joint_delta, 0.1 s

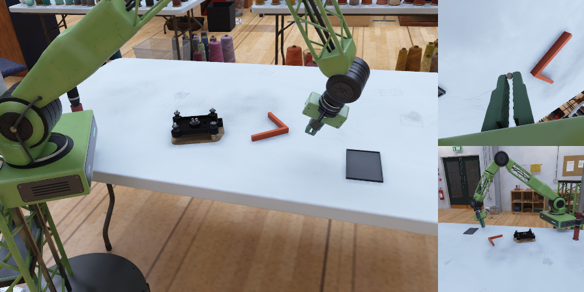R joints 10 49 103 -144 -50 -99, 818 -27 65, -16 49 -86, -83 40 38, 8. Torso joints 616. Base. Camera 382 -968 653, 14 84 -52, 98 -21 -7

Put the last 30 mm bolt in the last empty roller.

R483482533472524610492 B500500500
